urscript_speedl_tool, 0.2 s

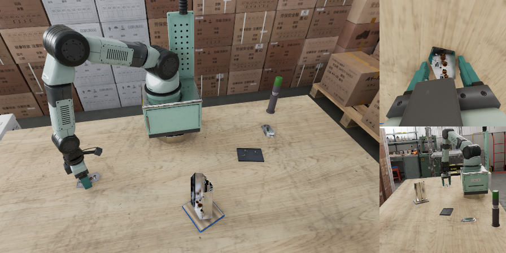R -443 786 588, 0 100 0, -55 0 84, 66. Camera 800, -1 65 76, 100 1 0

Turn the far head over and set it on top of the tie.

speedl(in_tool([0.000, 0.000, 0.005, 0.00, 0.00, 0.00]), a=5)
rq_move(77)
